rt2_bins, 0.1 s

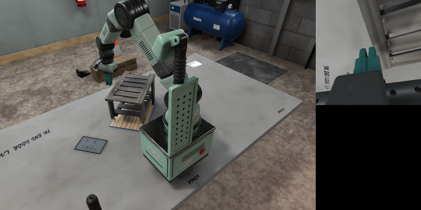R 484 62 1010, -1 9 -100, -85 -52 -4, 5. Camera -491 473 1644, 63 -48 -61, -62 -79 -2

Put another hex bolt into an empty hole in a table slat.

0 134 113 129 137 134 128 255
